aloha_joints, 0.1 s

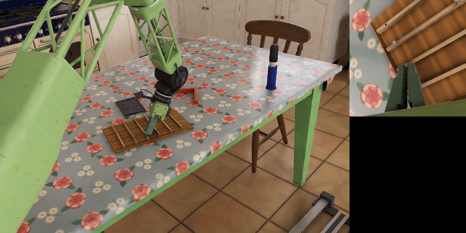R joints 17 52 101 25 51 -138, 786 -140 16, -24 42 -88, 96 23 -15, 5. Torso joints 609. Base. Camera -150 -360 633, 86 10 -50, 8 -99 -7
[0.298, 0.905, 1.771, 0.438, 0.892, -2.416, 0.05, 0.609, 0.000, 0.000, 0.000]

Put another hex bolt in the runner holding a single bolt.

[0.298, 0.905, 1.771, 0.438, 0.892, -2.416, 0.19, 0.609, 0.000, 0.000, 0.000]
